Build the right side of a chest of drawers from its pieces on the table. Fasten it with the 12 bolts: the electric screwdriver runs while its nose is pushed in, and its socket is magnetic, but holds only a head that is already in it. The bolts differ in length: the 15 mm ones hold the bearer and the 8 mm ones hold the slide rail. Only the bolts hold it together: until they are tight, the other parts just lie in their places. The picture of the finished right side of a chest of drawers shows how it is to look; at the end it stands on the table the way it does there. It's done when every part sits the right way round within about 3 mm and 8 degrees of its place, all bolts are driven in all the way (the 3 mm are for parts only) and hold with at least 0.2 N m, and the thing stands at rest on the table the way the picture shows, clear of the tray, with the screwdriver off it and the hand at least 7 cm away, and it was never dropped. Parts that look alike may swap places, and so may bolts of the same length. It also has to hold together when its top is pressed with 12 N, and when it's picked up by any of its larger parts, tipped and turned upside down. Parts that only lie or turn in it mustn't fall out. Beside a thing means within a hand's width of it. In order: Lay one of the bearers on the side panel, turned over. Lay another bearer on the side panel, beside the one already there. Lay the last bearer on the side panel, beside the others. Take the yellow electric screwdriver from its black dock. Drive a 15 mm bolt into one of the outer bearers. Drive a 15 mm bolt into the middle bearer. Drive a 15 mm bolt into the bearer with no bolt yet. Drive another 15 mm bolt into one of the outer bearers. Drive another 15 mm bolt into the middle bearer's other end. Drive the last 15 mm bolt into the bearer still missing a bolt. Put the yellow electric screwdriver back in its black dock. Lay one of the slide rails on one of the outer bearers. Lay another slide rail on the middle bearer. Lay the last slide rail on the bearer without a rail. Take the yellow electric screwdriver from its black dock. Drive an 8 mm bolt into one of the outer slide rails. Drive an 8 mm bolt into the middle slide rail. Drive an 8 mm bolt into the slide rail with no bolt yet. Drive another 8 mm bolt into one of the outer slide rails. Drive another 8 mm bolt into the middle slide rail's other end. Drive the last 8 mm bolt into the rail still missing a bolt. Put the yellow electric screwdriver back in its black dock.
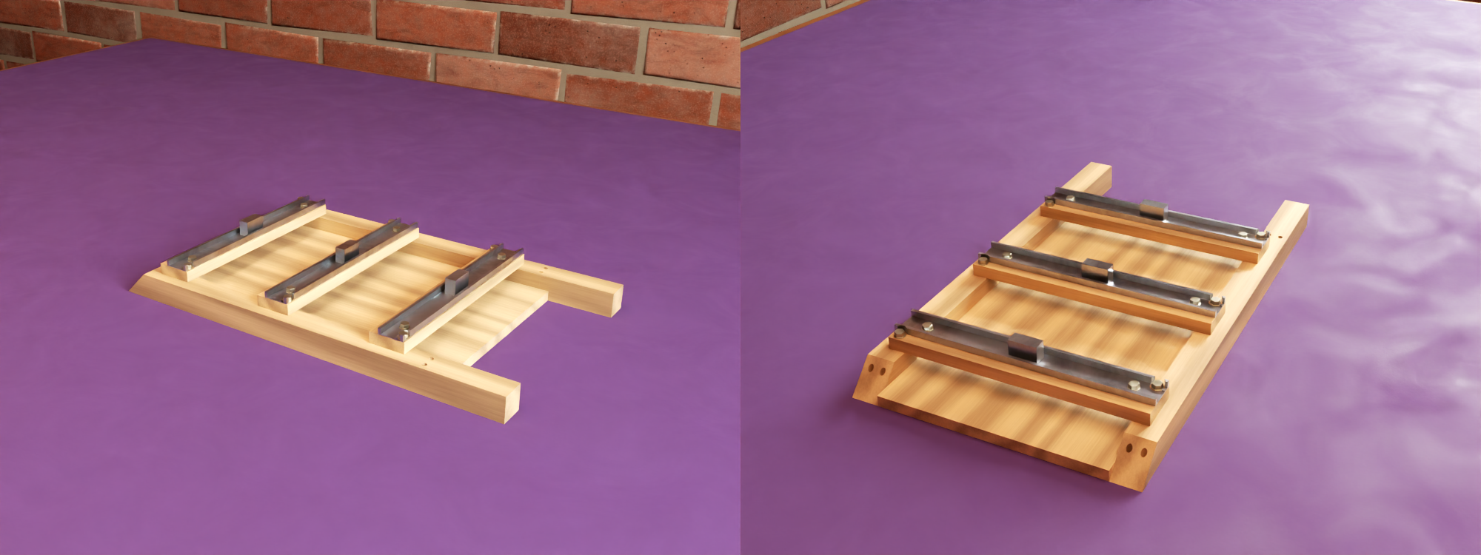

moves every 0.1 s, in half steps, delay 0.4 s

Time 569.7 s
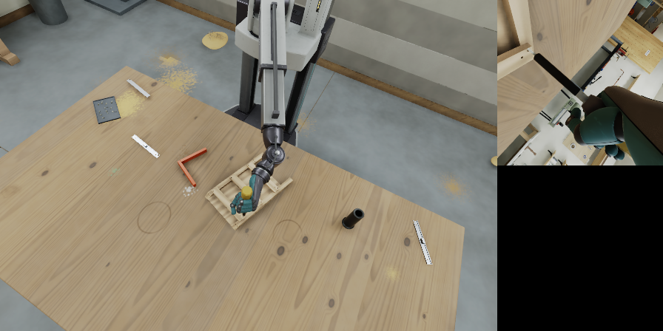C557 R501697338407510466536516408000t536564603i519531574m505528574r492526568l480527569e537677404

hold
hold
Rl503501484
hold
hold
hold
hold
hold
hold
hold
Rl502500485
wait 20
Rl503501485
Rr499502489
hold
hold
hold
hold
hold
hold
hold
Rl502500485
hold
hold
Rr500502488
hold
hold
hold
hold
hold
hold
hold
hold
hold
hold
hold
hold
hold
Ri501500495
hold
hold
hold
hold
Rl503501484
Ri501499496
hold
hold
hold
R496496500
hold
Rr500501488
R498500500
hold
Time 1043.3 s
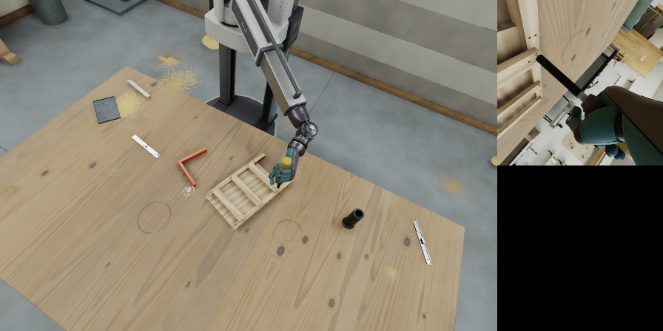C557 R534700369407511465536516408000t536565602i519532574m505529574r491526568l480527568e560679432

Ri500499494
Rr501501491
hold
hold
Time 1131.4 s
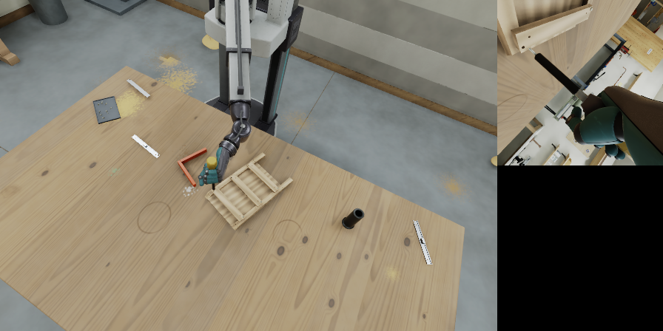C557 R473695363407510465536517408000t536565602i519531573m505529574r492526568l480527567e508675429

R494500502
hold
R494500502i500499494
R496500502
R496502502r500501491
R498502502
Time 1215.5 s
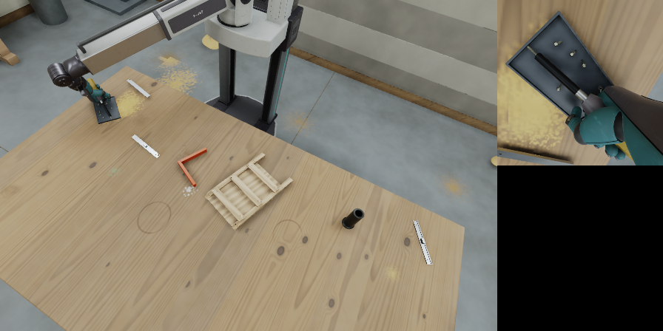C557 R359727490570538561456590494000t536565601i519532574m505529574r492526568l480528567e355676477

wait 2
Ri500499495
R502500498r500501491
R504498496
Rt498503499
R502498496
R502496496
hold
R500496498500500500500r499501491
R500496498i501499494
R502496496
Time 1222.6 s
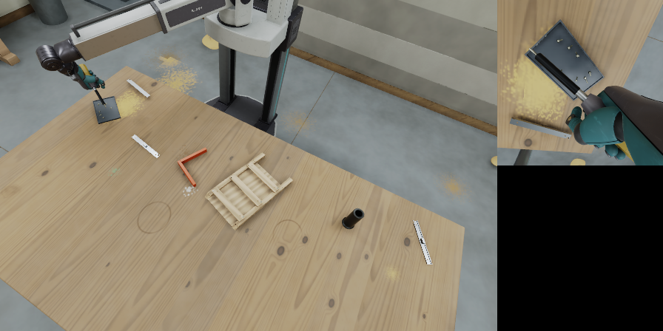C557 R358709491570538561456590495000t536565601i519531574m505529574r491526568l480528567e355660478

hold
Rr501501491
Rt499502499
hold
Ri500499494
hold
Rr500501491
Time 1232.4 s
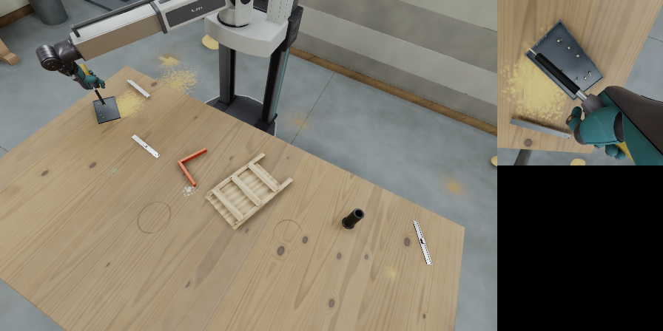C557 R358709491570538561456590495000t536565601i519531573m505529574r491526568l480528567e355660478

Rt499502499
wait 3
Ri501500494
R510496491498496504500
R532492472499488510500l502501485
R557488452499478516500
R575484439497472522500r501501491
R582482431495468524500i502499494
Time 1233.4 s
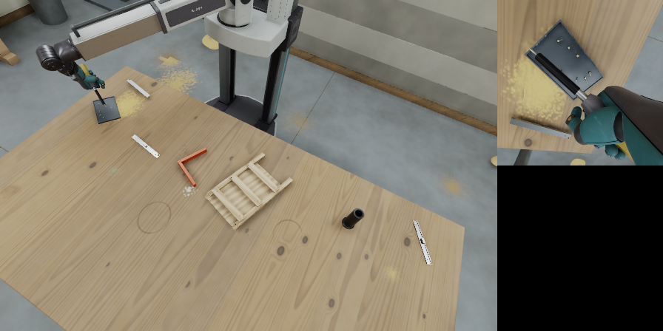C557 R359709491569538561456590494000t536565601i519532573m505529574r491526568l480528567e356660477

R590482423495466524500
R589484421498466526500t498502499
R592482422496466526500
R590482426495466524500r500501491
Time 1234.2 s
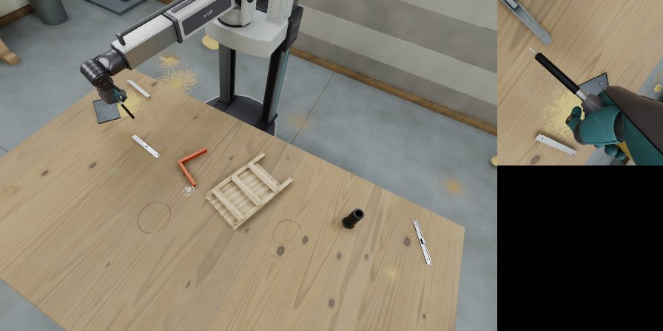C557 R390703464521556580438571467000t536565601i519532574m505529574r492526568l480527567e410651454

R592484430495466524500
R592484426497466524500
R592488424498466526500i500499494
R590490426495466524500l503501485
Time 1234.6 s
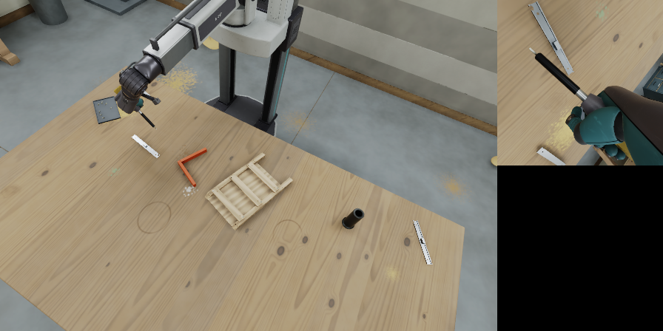C557 R409700449489559580436558449000t536565601i519532574m505529574r492526568l480527567e440650447

R588490431495466524500
R582490435495466524500
R580490433495466524500
R582490431497466524500
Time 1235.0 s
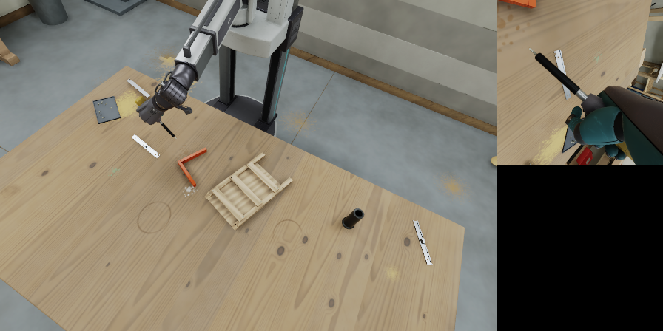C557 R427697433459555573441545433000t536565601i519532573m505529574r491526568l480527567e467651440

R586490429497466524500
R588490433497466524500l502501485
R588488433495464524500i501499494r500502492
R586488435495464524500
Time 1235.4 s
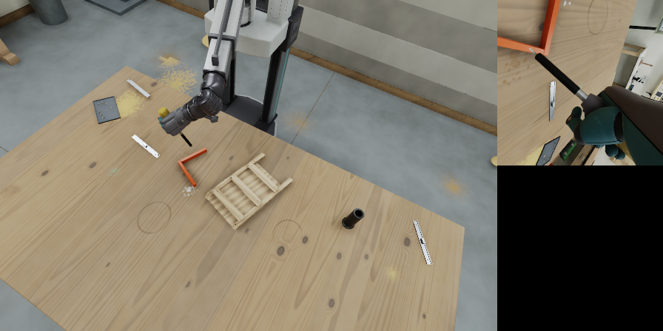C557 R444694418433546558453533418000t536565602i519532573m505529574r491526568l480528567e491655437

R586490433497464524500
R584492435497466524500
R580488435497466522500
R571490442497468520500
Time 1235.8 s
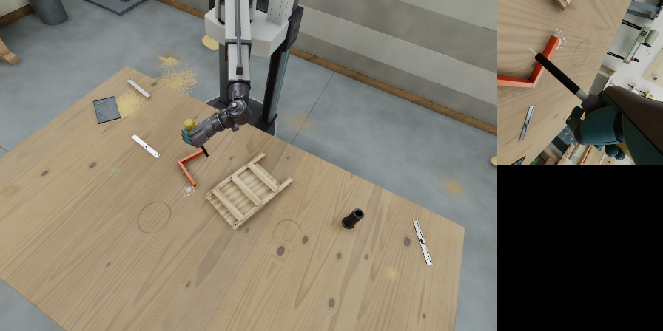C557 R463692403413532537470524408000t536565602i519532573m505529574r491526568l480528567e511660434

R557502454497474518500
R540516470497480514500r500501491
R523526483498488508500
R512528491500494502500
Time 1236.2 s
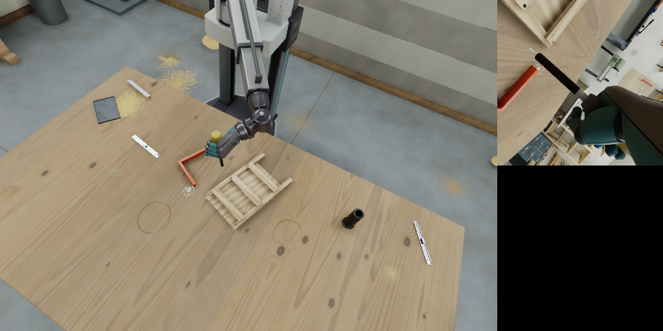C557 R480689389402517514489519402000t536565602i519532573m505529574r492526569l480528567e526666432

R504516496i502498494
hold
hold
hold
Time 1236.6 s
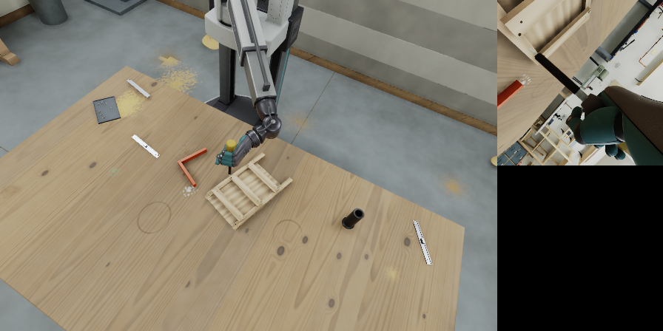C557 R487694384400509504497517402000t536565602i519532573m505529574r492526568l480528567e531674432

hold
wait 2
Ri501499493
hold
Rr501500491
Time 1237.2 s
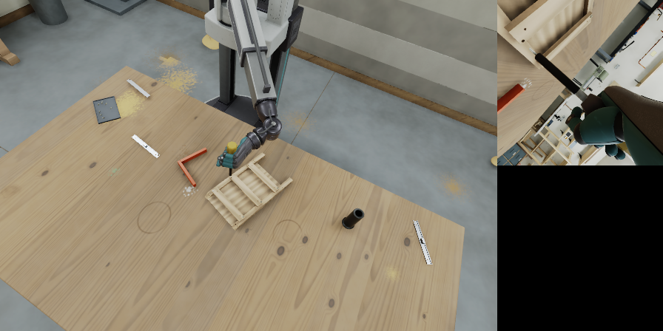C557 R487694384401509504498517402000t536565602i519531574m505529574r492526568l480528567e531674432

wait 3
Rr500501491
hold
Ri500500494
hold
hold
Rr499501491
hold
Rt499503499
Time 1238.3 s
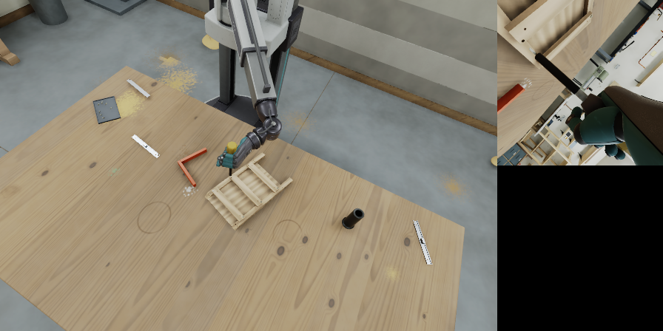C557 R487694384401509504498517402000t536565602i519532573m505529574r492526568l480528567e531674432

Ri501499494
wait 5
Rr500501491
Rt498503498
hold
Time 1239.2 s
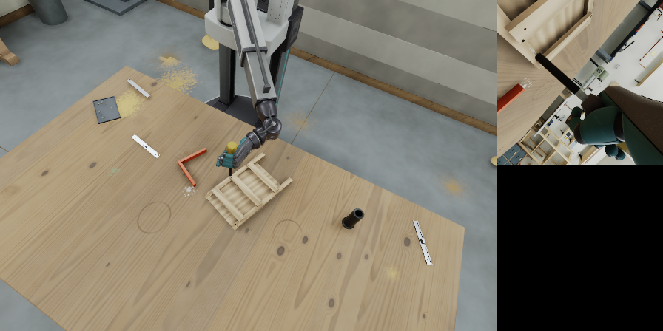C557 R487694384401509504498517402000t536565602i519531573m505529574r492526568l480527567e531674432

Ri502499494
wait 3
Rt498502499
Ri501499494
Rr500502492
hold
Rl503501486
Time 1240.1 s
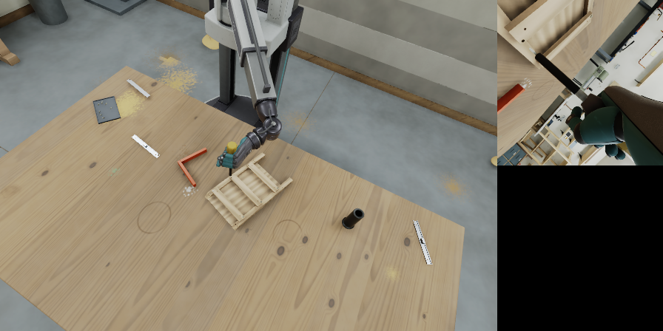C557 R487694384401509504498517402000t536565602i519531573m505529574r492526568l480528567e531674432

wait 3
Rr500501491
Rl502501486
hold
Ri500499494
hold
hold
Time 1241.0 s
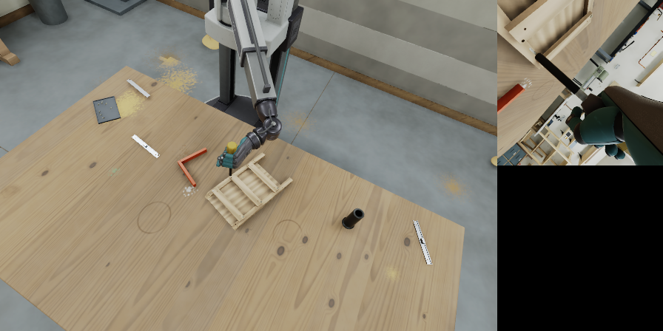C557 R487694384401509504498517402000t536565602i519531573m505529574r492526568l480528567e531674432

hold
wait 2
Ri501499494
hold
hold
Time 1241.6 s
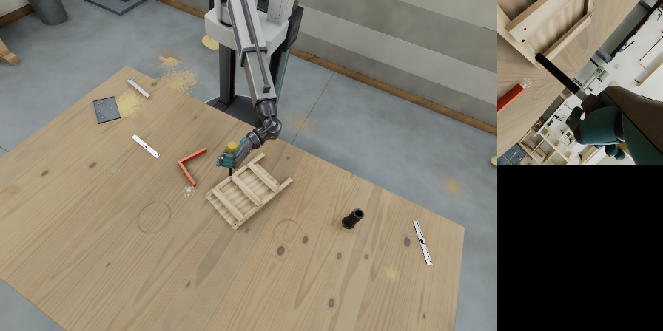C557 R487694384401509504498517402000t536565602i519531573m505529574r492526568l480528567e531674432

hold
Rr500500491
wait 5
Rl502501486
hold
Rr500501491
Ri502499494
hold
hold
hold
Ri501499494
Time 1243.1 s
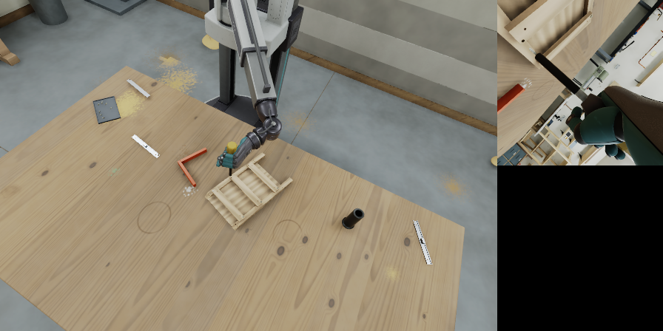C557 R487694384401509504498517402000t536565602i519531573m505529574r492526568l480528567e531674432

hold
hold
hold
hold
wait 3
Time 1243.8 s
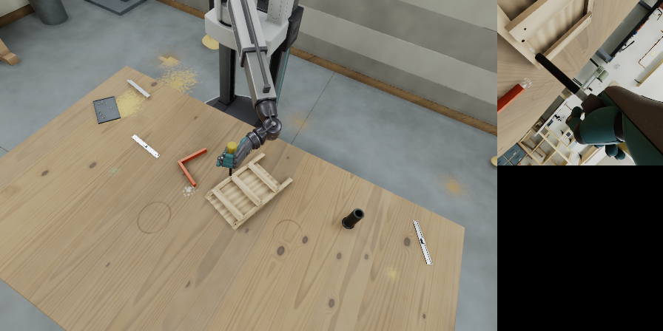C557 R487694384401509504498517402000t536565602i519531573m505529574r492526568l480528567e531674432

hold
hold
hold
Ri500499494
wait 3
Rt498502499r499501491
hold
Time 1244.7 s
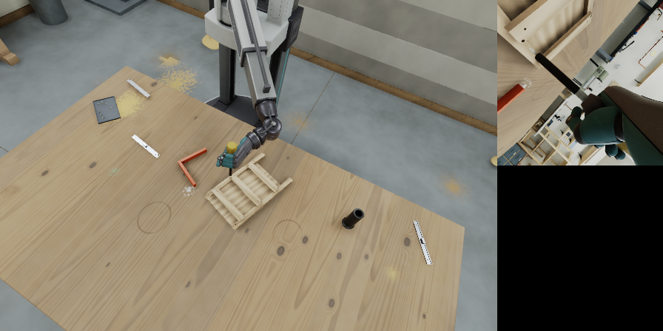C557 R487694384401509504498517402000t536565602i519531573m505529574r492526568l480528567e531674432

Ri501499494
hold
hold
Rr500501491
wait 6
Ri502499494
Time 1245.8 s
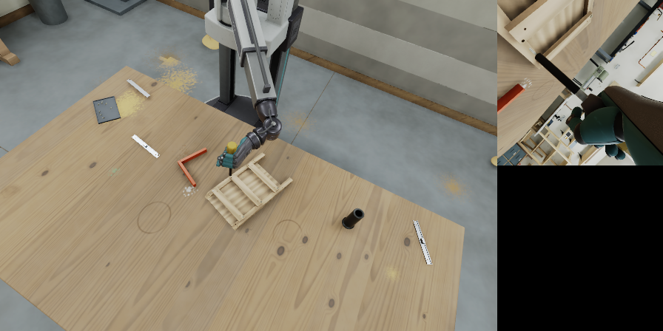C557 R487694384401509504498517402000t536565602i519531573m505529574r491526568l480528567e531674432

Rr500501491
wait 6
Ri501499494
hold
hold
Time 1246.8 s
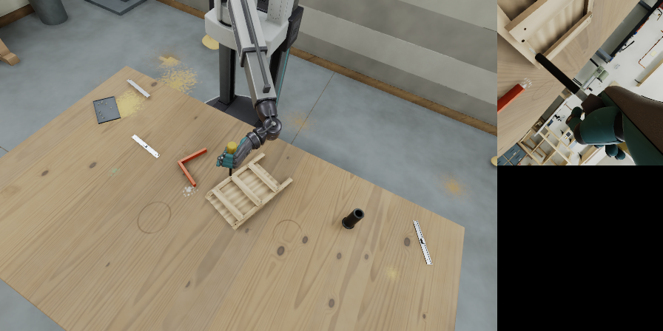C557 R487694384401509504498517402000t536565602i519531574m505529574r492526568l480528567e531674432

hold
hold
Rr501502492
hold
hold
Rr500501491
hold
hold
Ri500499494
hold
hold
Rr499501491
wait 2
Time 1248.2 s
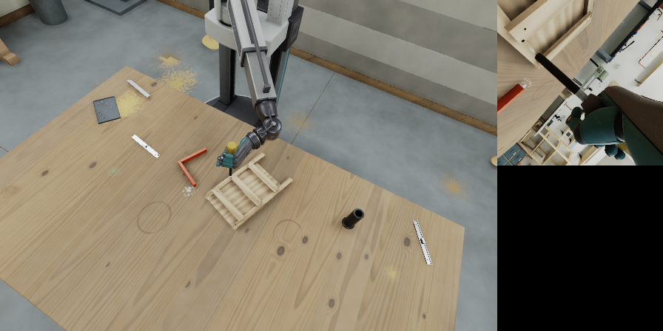C557 R487694384401509504498517402000t536565602i519531573m505529574r492526568l480528567e531674432

hold
Ri501499494
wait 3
Rr500501491
hold
Rl503501485
Ri502499495
hold
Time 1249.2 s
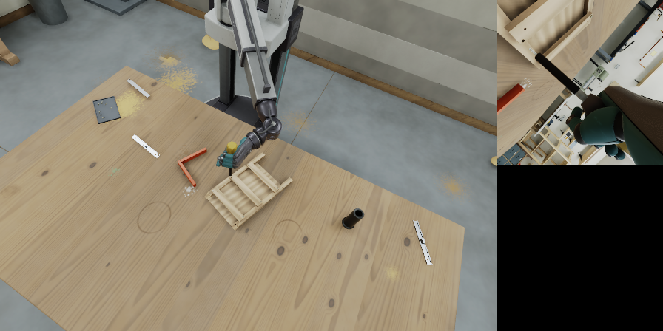C557 R487694384401509504498517402000t536565602i519531573m505529574r491526568l480528567e531674432

hold
hold
hold
Rl502501486
Rt498502498i501499494r500500491
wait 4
R500502500t499502500
R502504502
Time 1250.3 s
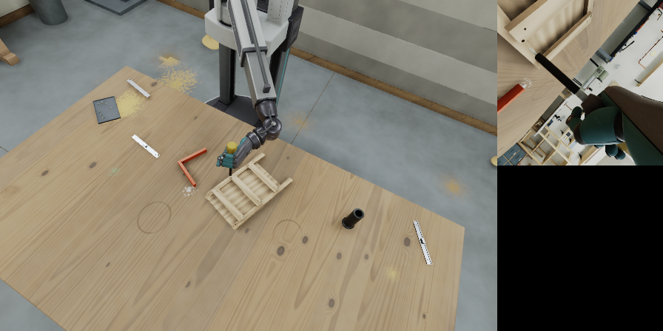C557 R487694384401509504498517402000t536565601i519531574m505529574r492526568l480528567e531674432

R504504502
R502504502
R500504502
R498504500
R498504500
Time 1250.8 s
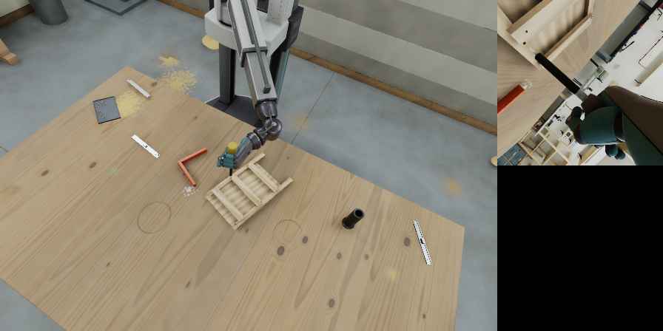C557 R488695384401509504498517402000t536565602i519531574m505529574r492526568l480528567e532675432

Ri500499494
hold
hold
Rr501501491
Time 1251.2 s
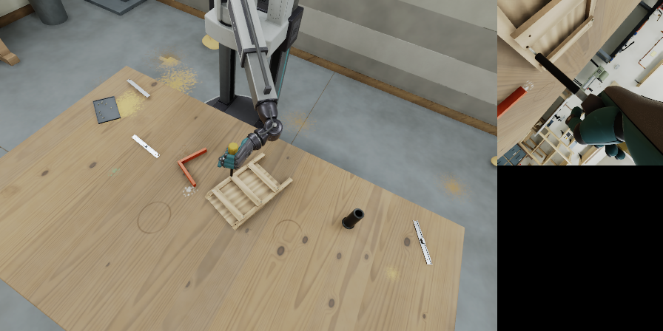C557 R488696384401509504498517402000t536565602i519531574m505529574r492526568l480528567e532676432

hold
hold
Rr500501491
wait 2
Ri501500494
hold
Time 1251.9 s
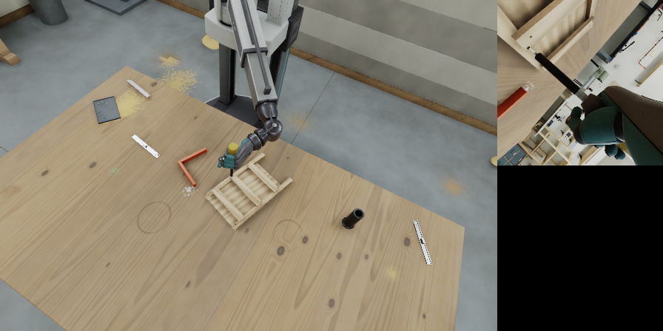C557 R488696384401509504498517402000t536565602i519531573m505529574r492526568l480528567e532676432

Rt498503498
hold
Rr499501491
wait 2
Rt498502499l502501486
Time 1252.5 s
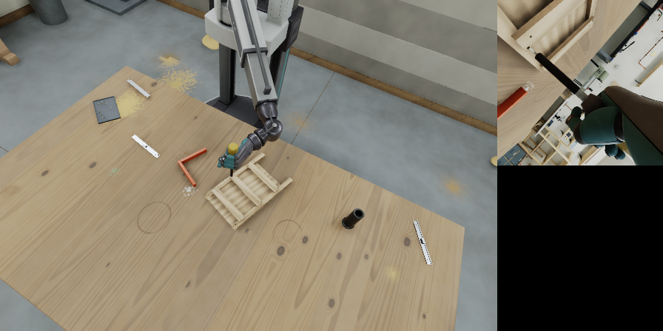C557 R488696384401509504498517402000t536566601i519532574m505529574r492526568l480528567e532676432

hold
Ri501499495
Rr500501491
Rt498502500
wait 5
Rt498503498
hold
hold
hold
hold
Ri502499494
hold
hold
hold
Ri501499494
hold
Rr500502491
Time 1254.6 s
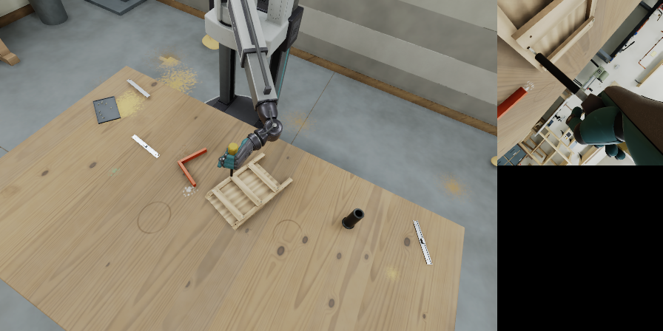C557 R488696384401509504498517402000t536565602i519532574m505529574r492526568l480528567e532676432

hold
hold
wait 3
Rr500501491
hold
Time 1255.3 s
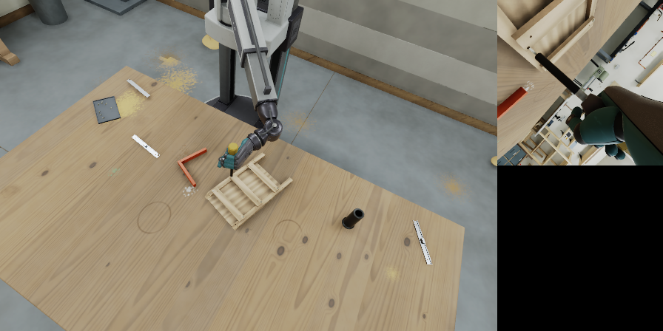C557 R488696384401509504498517402000t536565602i519532574m505529574r492526568l480528567e532676432

hold
hold
hold
Ri500499494
Rt499502499
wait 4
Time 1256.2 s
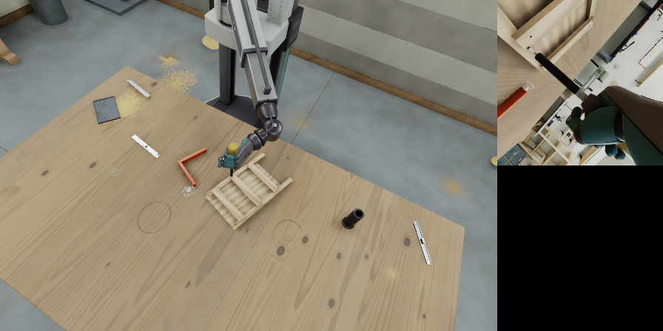C557 R488696384401509504498517402000t536565602i519532573m505529574r492526568l480528567e532676432

hold
hold
Rt498502499i501498494
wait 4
Ri501499494
hold
Rr500500491
hold
hold
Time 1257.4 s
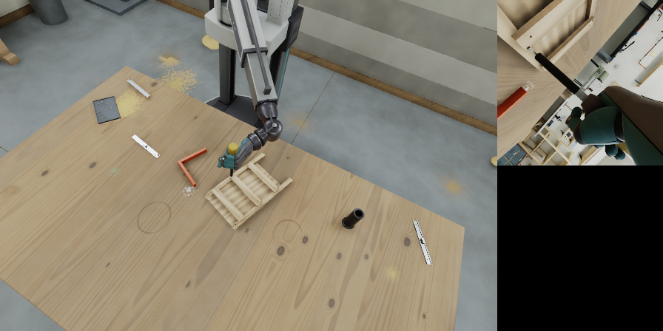C557 R488696384401509504498517402000t536565602i519531574m505529574r492526568l480528567e532676432

hold
Rt498503498l503501485
hold
Rr500501491
hold
hold
Ri502500494
Rl502501486
hold
hold
hold
Rt498502499i501499494
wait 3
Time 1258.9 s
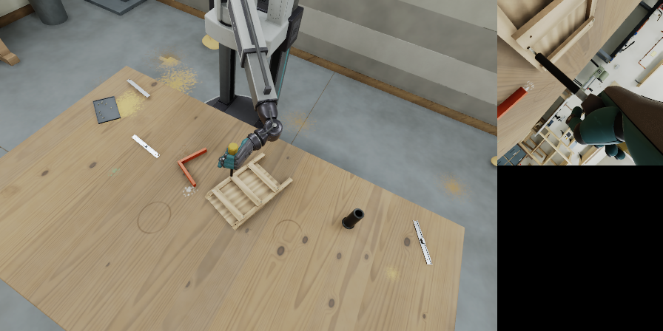C557 R488696384401509504498517402000t536566601i519532574m505529574r492526568l480528567e532676432

hold
hold
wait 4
Ri500499494
hold
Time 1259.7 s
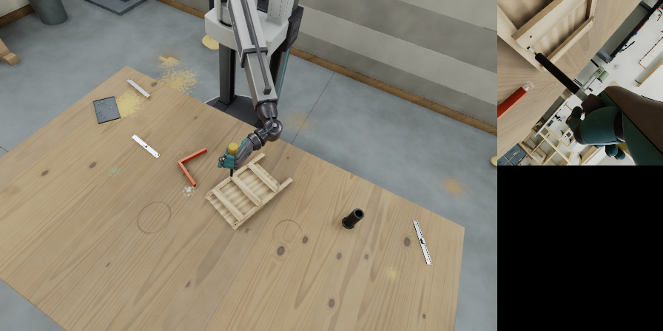C557 R488696384401509504498517402000t536565601i519532574m505529574r492526568l480528567e532676432

hold
hold
hold
Ri501499494
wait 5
Rr499501491
hold
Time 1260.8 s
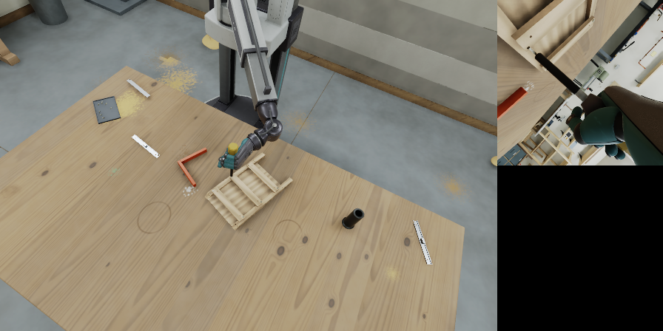C557 R488696384401509504498517402000t536565601i519532573m505529574r492526568l480528567e532676432

hold
hold
Rl502501486
hold
Ri502499494r500502491
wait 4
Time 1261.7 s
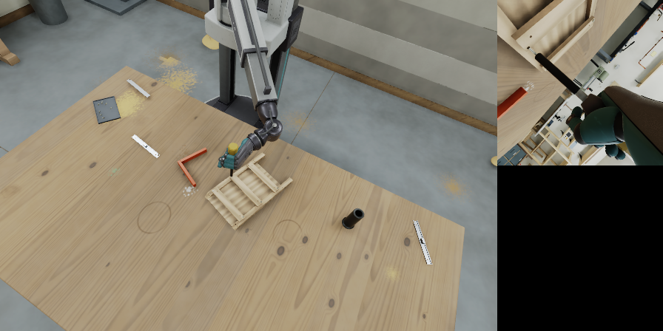C557 R488696384401509504498517402000t536565601i519531573m505529574r491526568l480528567e532676432

Rr500501491
Ri501499494
R498500500
R498502500
R498502500t499503499
R498502500
R498504500
R498504500
